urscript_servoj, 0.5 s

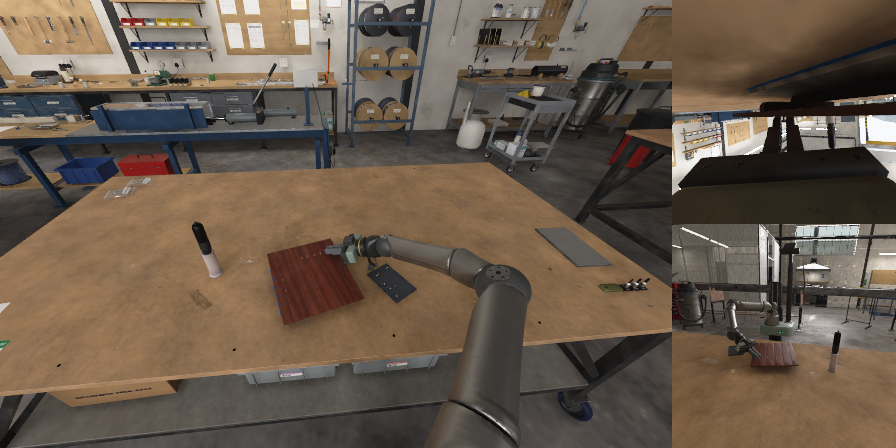R joints 44 80 65 83 10 30 81, 720 102 812, 39 84 -37, -91 41 -1, 6. Torso joints 427. Base. Camera 19 142 1453, 80 -7 -60, -9 -100 0
servoj([0.7746, 1.3980, 1.1368, 1.4418, 0.1756, 0.5275, 1.4138])
rq_move(241)
set_torso([0.427])
set_base([0.000, 0.000, 0.0000])

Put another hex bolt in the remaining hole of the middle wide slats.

servoj([0.7775, 1.4071, 1.1417, 1.4443, 0.1773, 0.5256, 1.4077])
rq_move(206)
